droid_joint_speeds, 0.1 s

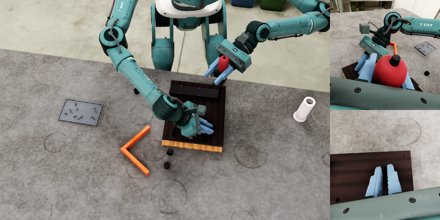R joints 78 23 -85 56 -57 60 -69, 603 -30 826, 3 73 -68, 100 -4 1, 11. L joints 76 41 -74 117 -127 37 29, 501 -17 980, 54 -76 -37, -83 -56 -5, 34. Torso joints 284. Base. Camera 1154 -239 1830, -54 6 -84, 10 100 0

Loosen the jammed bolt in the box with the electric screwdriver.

[0.00, 0.00, 0.00, 0.00, 0.00, 0.00, 0.00, 0.90, 0.01, 0.01, 0.01, 0.00, 0.02, 0.01, -0.01, 0.91, 0.000, 0.000, 0.000, 0.00]
